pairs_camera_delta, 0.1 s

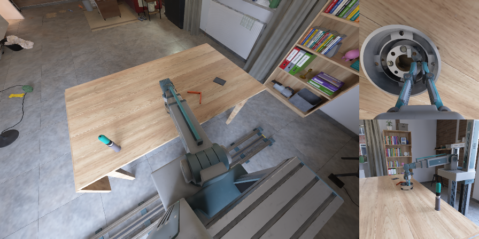R -70 -106 981, 10 56 82, -46 76 -46, 10. Base. Camera 844, 0 -52 -85

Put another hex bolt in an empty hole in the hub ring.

position x=+0 y=+1 z=+2 grip=-10
